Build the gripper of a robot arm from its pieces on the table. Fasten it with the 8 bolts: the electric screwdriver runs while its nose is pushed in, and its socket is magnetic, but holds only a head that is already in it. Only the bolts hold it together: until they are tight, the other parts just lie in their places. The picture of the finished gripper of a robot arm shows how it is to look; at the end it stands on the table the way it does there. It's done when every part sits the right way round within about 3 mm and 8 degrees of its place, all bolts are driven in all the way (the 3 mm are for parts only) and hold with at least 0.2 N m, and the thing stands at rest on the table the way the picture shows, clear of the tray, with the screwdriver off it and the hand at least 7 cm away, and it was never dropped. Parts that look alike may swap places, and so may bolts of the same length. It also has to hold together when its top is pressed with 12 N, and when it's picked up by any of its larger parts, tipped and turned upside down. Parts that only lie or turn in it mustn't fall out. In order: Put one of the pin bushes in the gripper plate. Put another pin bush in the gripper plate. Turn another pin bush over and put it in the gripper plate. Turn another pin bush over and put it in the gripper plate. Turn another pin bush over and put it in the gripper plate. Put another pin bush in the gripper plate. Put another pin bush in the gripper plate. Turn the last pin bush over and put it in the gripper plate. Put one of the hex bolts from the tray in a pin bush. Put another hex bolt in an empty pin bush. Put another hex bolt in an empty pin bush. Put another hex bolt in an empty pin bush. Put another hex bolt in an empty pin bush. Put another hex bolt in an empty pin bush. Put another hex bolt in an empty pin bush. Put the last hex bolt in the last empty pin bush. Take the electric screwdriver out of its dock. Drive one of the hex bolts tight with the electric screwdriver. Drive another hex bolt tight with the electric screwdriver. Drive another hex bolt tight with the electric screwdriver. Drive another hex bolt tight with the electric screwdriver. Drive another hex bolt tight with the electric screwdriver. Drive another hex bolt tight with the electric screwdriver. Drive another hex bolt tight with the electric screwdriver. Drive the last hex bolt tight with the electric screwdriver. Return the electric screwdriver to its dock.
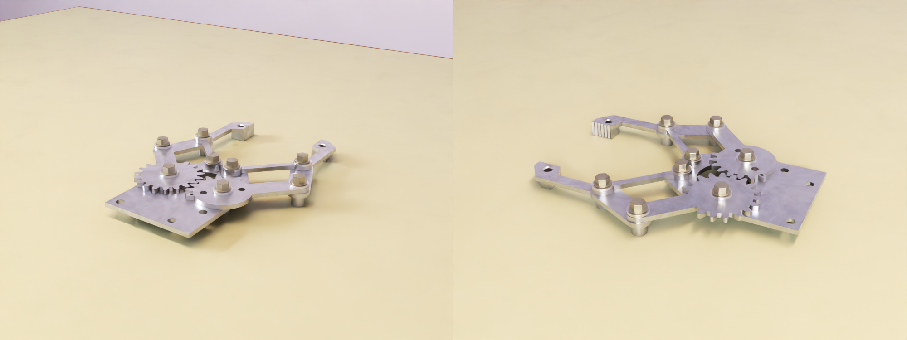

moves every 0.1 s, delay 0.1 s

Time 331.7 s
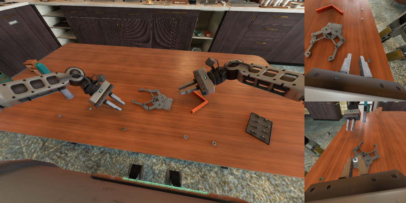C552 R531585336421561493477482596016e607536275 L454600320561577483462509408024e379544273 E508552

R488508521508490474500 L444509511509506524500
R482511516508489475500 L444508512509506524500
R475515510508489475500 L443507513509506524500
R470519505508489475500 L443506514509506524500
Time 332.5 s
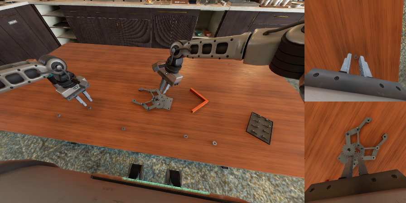C552 R508600342483598495440494580016e566521297 L411607331504600499446501416024e376537269 E508552

R475525500505493484500 L493516501501501504500
R486523500503496491500 L498513500
R495518499 L500508500e501498502
R499513499501500499500 L501505500
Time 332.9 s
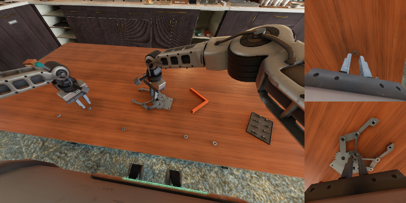C552 R501611342500600499434500575016e550526298 L409613331500600500445500417024e376539269 E508552

R500509499
R499506499 L501502500
hold
R500501500
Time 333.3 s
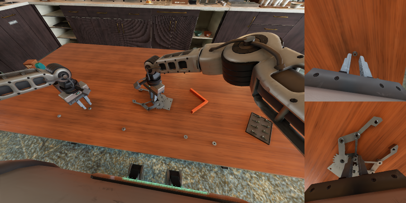C552 R501613342500600500434500575016e549528298 L409614331500600500445500417024e377538270 E508552

hold
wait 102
R500501500
R501505501
R501506501
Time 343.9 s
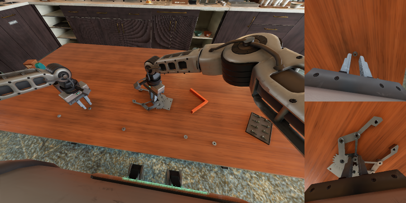C552 R501614342500600500434500575016e549529298 L409614331500600500445500417024e377538270 E508552

R500504501
R499502500
R499502500
R500502500
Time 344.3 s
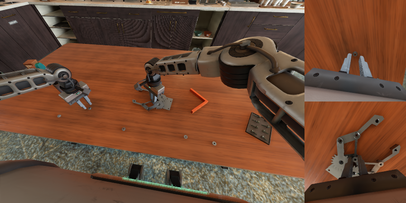C552 R501615342500600500434501575016e549530298 L409614331500600500445500417024e377538270 E508552

hold
hold
hold
hold
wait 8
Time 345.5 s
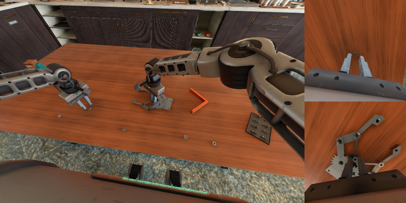C552 R501616342500600500434500575016e549530298 L409614331500600500445500417024e377538270 E508552

hold
hold
hold
hold
hold
hold
hold
hold
hold
R500500500
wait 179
L500501500500500500491
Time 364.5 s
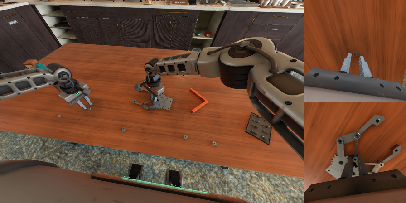C552 R501616342500600500434500575016e549530298 L409614331500600500445500417019e377538270 E508552

L500507500
L500513500
L500513500
L500510500
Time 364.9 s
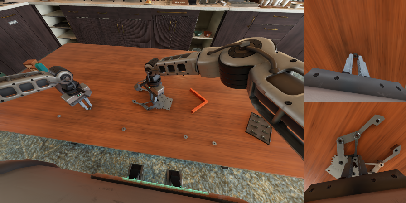C552 R501616342500600500434500575016e549530298 L409618331500600500445500417015e377540270 E508552

L500506500
L500503500
L500502500
hold
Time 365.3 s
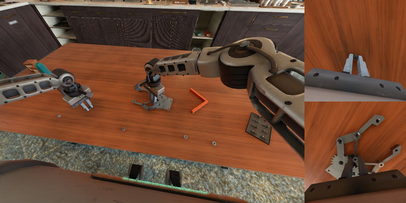C552 R501616342500600500434500575016e549530298 L409620331500600500445500417015e377541271 E508552

L500501499
L500501500500500500485
hold
hold
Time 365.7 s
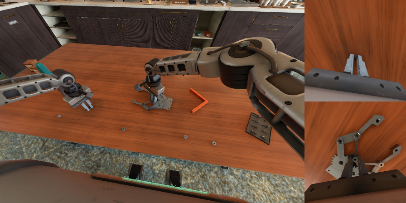C552 R501616342500600500434500575016e549530298 L409620331500600500445500417011e377541271 E508552

hold
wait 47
L500497500
R500501500 L500488499
R500502500 L500476498500500499500
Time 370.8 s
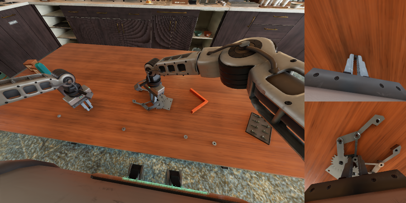C552 R501616342500600500434501575016e549530298 L409618331500600500445500417011e377540270 E508552

L504464495499499496500
R500501500500500500515 L510457491497498492500
R500501500500500500507 L520459483494497486500
R500498500 L528465477492495480500
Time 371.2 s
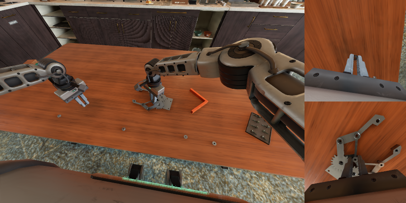C552 R501616342500600500434500575016e549530298 L414601327512599496447503415011e374534266 E508552

R500490500 L533471474491495476500
R499478500500500501508 L535475474490495474500
R498466498499501503500 L537478476490494474500
R496464496497503507500 L538481479490494474500
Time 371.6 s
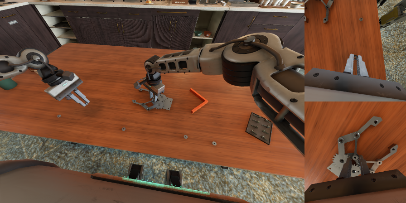C552 R500609342499600500434500575024e552524298 L426591317543589486455508411011e372530259 E508552

R491476490495506514500 L538485484490494474500
R488489484494509520500 L538490489490494474500
R487496483493510523500 L538495494491494475500
R487497483492510524500 L538500498491494475500
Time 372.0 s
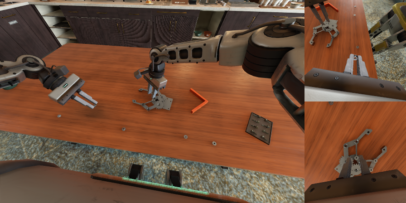C552 R496600336472596493445490583024e565524298 L445585310577560480468509406011e372531259 E508552

R486497483492510524500e533517493 L539505501491494475500
R486496484493510523500 L538508504491494475500
R487496484493510523500 L537510507491494476500
R488497484492510524500 L534511507491495479500
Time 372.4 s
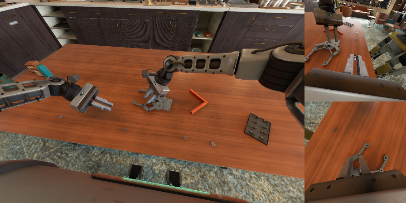C552 R490601329439579491464483592024e579535294 L462590311595525481479505402011e376543267 E508552

R488494485493510524500 L526507506494496483500
R489494485493510523500 L518505504496497488500
R489493485493510523500e521537481 L512504503497498492500e505514506
R489493485493510523500 L508502503498498495500
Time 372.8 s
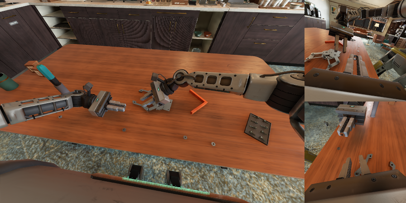C552 R485597322414552495485484598024e589549286 L471592313599504485484501401011e381552271 E508552

R490493485493510524500 L506500502499499497500
R490492486493510523500 L505500501499500498500
R492494487493509522500
R493494489494509519500 L500500500
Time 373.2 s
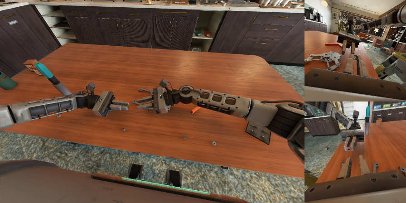C552 R481593317403524504502491600024e592567273 L473591314599500485485500401011e382553272 E508552

R495496491495507515500
R497497494497505511500
R498498497498503507500
R498498498499502505500
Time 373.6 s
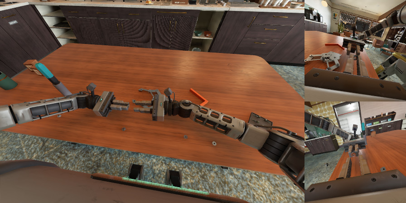C552 R479591314401504513513499599024e590578264 L473591314599500485485500401011e382553272 E508552

R498499498499501503500
R498500498499500502500
hold
hold
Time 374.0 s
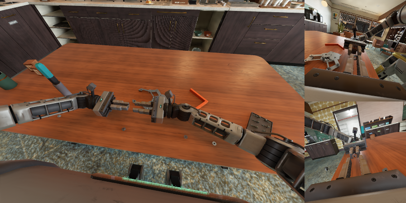C552 R478591313401500514514501599024e589580262 L473591314599500485485500401011e382553272 E508552

hold
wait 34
R499500500500500500503
R493501500
R487502501
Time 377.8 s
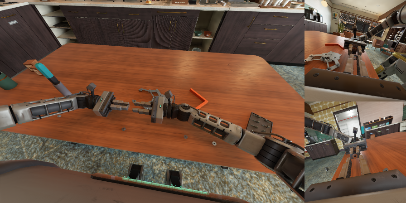C552 R477591313401500514514501599024e588580262 L472591314599500485485500401011e382553272 E508552

R487501501
R491500501500500500503
R494500500500500500503
R496500500500500500496
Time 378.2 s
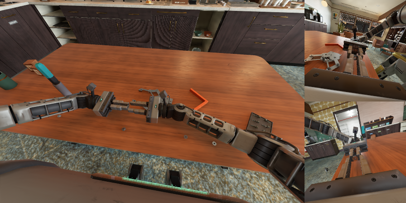C552 R473591314401500514514501599027e585581264 L473591314599500485485500401011e382553272 E508552

hold
R499500500
hold
R499500500500500500477
hold
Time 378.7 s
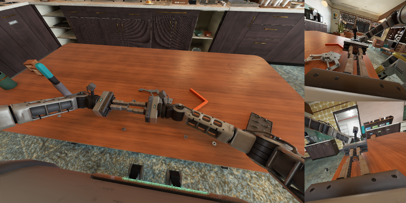C552 R472591314401500514514500599016e585581264 L472591314599500485485500401011e382553272 E508552

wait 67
L501500500500500499515
L501500500500500499511
R499500500500500500500
hold
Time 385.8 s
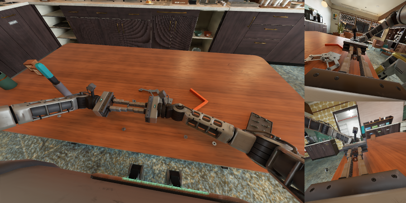C552 R472591314401500514514501599016e585581264 L472591314599500485485500401022e382554272 E508552

L500500500
L493500501
L483500502500500501500
L468502501502501503505
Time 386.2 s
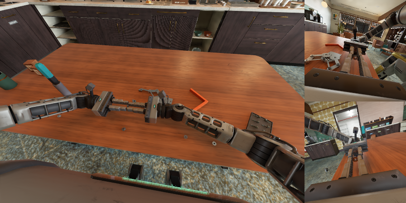C552 R472591314401500514514501599016e584581264 L467591315599501485485500401022e381552271 E508552

R501500500 L457503498505503507500
R508500499501499499500 L452506492508506513500
R518501498502498497500 L452508486511509518497
R528503498505494491500 L453510484513511520500
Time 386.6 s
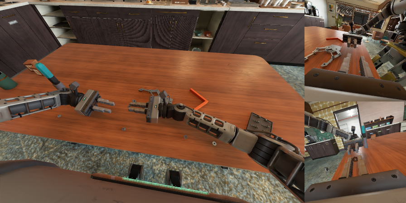C552 R476591313401502513513499599016e588579264 L449593311596520479477508403024e376543266 E508552

R534505498508490484500 L453510483514512521500
R537507499510487480500e530455520 L453510486514511522500
R539508499510486479500 L452509489514511522500
R539508501510486478500 L452509493513511521500
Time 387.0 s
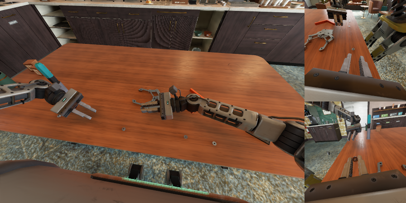C552 R494594312405532496490483598016e600562270 L425597305576558472454518413024e372533259 E508552

R536508503511486478500 L452509497513511521500
R531509506511486478500 L452509501514511522500
R527509509511486478500 L451508506514511522500
R520508512511486478500 L450507511514511521500
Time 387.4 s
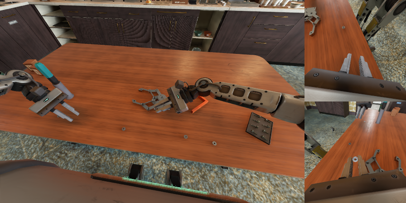C552 R507598315423562485463475589016e602548276 L404601307549584476435517426024e371527254 E508552

R515507516510487478500 L450506515514511521500
R509507520510487478500 L450506517513511522500
R504507524511486479500 L450506519513510522500
R498506528511486479500e461477527 L453508519513510520500
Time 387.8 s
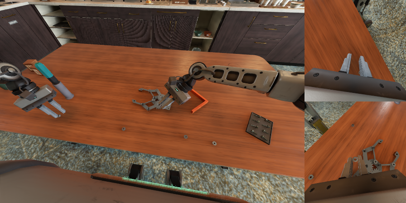C552 R510601323447583483441477577016e593538286 L385603313521597488421509439024e370525252 E508552

R493504531511487478500 L458511517512509518500
R489503533511487478500 L471515512509506513500
R487504533511486479500 L486517505505503507500
R488506533511487480500 L496516501
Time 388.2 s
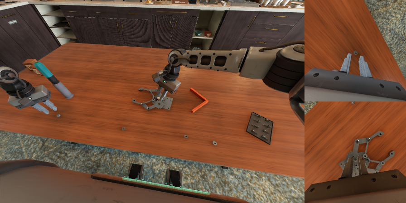C552 R506602337479597490421489560016e570529297 L372608319501600500415501447024e370525252 E508552

R489509531510489482500 L499512500
R492514522507492487500 L500508500
R495518510504495493500 L500505500
R498517503 L500503500
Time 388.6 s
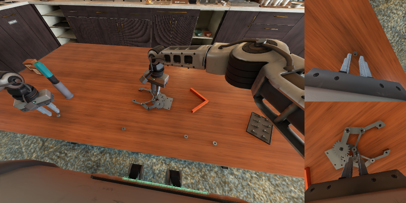C552 R503607347500600499413501549016e552531298 L372612319500600500415501447024e371526253 E508552

R499513501
R499509500
R499507499
hold
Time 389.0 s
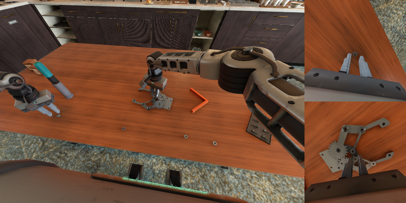C552 R503611347500600499413500548016e550534298 L371613319500600500415500447024e371526253 E508552

R500501500
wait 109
R500501500
R500503500
R500506501
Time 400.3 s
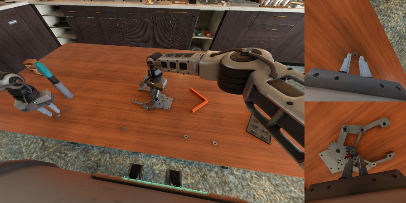C552 R503612347500600499413500549016e550535298 L372613319500600500415501447024e370526253 E508552

R500506501
R500504500
hold
R500501500
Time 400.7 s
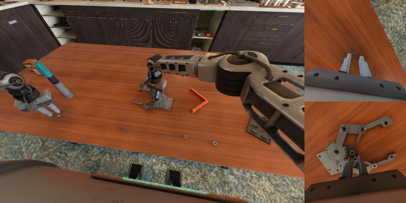C552 R503614347500600499413500548016e550536298 L372613319500600500415501447024e370526253 E508552

R500501500
hold
hold
hold
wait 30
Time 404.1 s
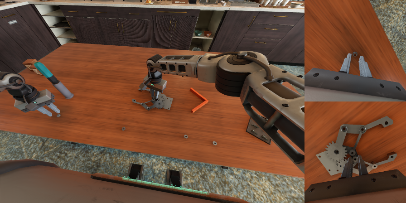C552 R503614347500600499413500549016e549536298 L372613319500600500415501447024e370526253 E508552

hold
hold
hold
hold
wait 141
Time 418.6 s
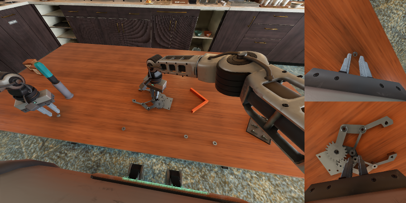C552 R503614347500600499413500549016e549536298 L372613319500600500415501447024e370526253 E508552

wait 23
L500502500500500500491
L500509501
L500514501
L500512500
L500508500
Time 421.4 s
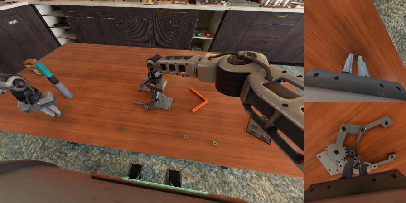C552 R503614347500600499413500548016e549536298 L372617319501600500415500447015e371528255 E508552

L500505501
L500503501
hold
L500501500
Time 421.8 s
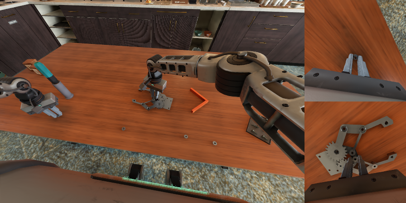C552 R503614347500600499413500549016e549536298 L372619319501600500415501447015e371529256 E508552

hold
L500501499500500500485
hold
hold
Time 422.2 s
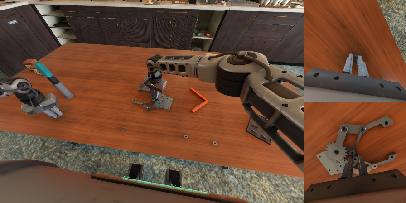C552 R503614347500600499413500549016e549536298 L371619319500600500415501447011e371529255 E508552

hold
hold
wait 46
L500499500
R500501500 L500491500
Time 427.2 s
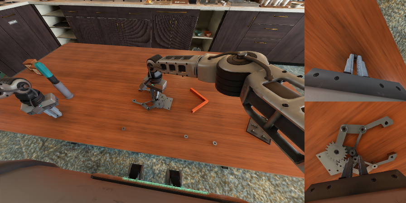C552 R503614347500600499413500549016e549536298 L372619319501600500415501447011e371529255 E508552

R500502500 L500480500
L506469498498499498500
R500501500500500500515 L515463494496497494500
R500500500500500500507 L530469490493494489500
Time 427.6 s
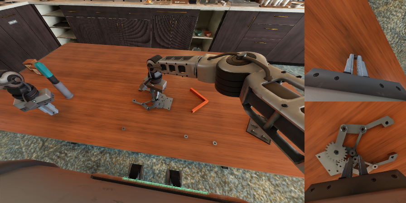C552 R503615347500600499413500549028e549536298 L375607318504600498416502446011e370525252 E508552

R500499500 L543479485489492484500
R500490500 L551489482487491480500
R500478500 L553494481487490479500
R499465498499502503500 L554496481486490479500
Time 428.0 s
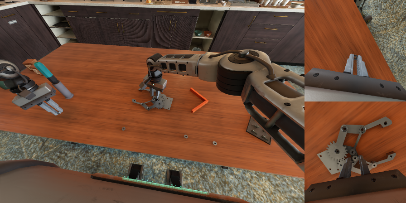C552 R503610347500600499413500548023e551533298 L395600310532593483426513434011e370524252 E508552

R496458494497504506500 L555495483486490479500
R492463487494508512500 L555494487487489479500
R488473481490512518500 L553494491487489479500
R486479480489513522500 L554494496486490479500
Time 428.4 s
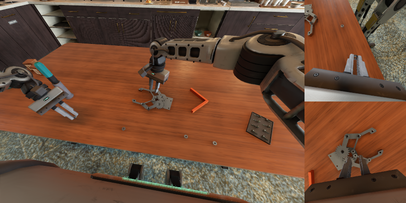C552 R499595342482598492420490559023e561527298 L419598304562574473443518420011e371528255 E508552

R486481481489514522500 L554494500486490479500e504515515
R486481481488514522500 L553493504487489479500
R486481481488513522500 L552492507488489480500
R487485481489513522500 L552493511487490480500e508522518
